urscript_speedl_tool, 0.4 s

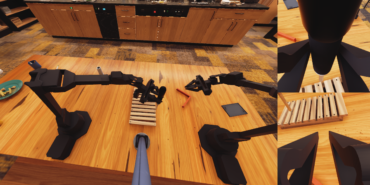R 330 494 397, -88 47 1, 8 12 99, 14. L 123 441 275, 84 43 -32, -36 1 -93, 29. Camera 659, 0 81 59, 100 0 0

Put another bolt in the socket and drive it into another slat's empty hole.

speedl(in_tool([-0.122, 0.071, -0.181, -0.39, -0.51, 0.39]), a=5) # right
rq_move(202) # right
speedl(in_tool([-0.047, -0.012, 0.013, 0.01, -0.01, -0.03]), a=5) # left
rq_move(160) # left
